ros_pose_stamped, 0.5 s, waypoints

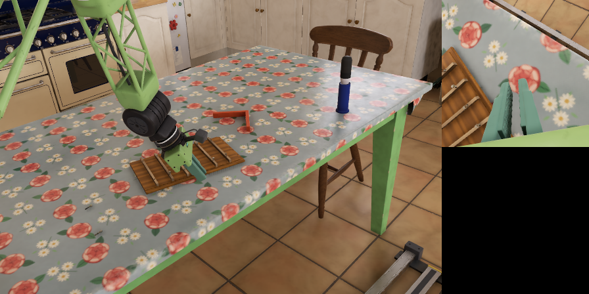R 811 -171 47, 20 -43 -88, -97 -24 -11, 12. Base. Camera -9 -444 633, 84 22 -50, 22 -97 -7
pose: {position: {x: 0.8109, y: -0.1711, z: 0.0475}, orientation: {x: 0.754, y: -0.609, z: 0.221, w: 0.108}}
gripper: {position: 0.0120}
base: {forward: 0.0000, left: 0.0000, turn_left: 0.000}

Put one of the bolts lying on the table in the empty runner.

pose: {position: {x: 0.8112, y: -0.1705, z: 0.0473}, orientation: {x: 0.755, y: -0.608, z: 0.221, w: 0.108}}
base: {forward: -0.1063, left: 0.0792, turn_left: -0.167}
